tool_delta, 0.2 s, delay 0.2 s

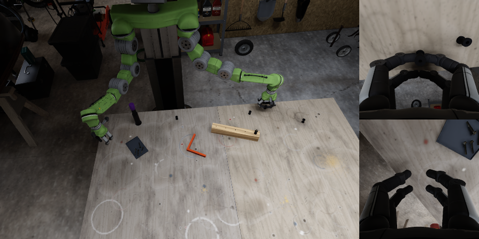R -543 1148 697, -1 100 0, 89 1 -46, 28, tips 18 -22 147, 18 22 147, -18 22 147, -18 -22 147. L 526 1234 981, 0 100 0, -99 0 13, 7, tips 18 13 131, 18 -10 131, -18 -7 130, -18 7 130. Base. Camera 1286, -5 81 58, 100 7 0

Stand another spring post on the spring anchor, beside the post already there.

R500500500500500500500t500500500i500500500m500500500r500500500 L556546465499500500493t500498499i500503498m500500500r500499499 B500500500
